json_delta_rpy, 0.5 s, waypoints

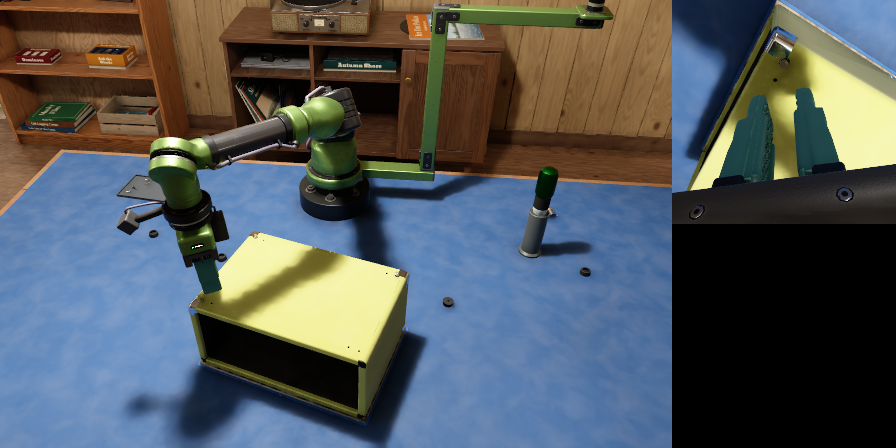R 507 -128 195, -3 7 -100, -90 -43 0, 20. Camera 1140 166 814, -78 -11 -61, -13 99 -1

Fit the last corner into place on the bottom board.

{"arm": {"position": {"x": -50.7, "y": 162.5, "z": 15.1}, "rotation": {"roll": 2.8, "pitch": -3.1, "yaw": 31.2}, "grip": 0.26}}
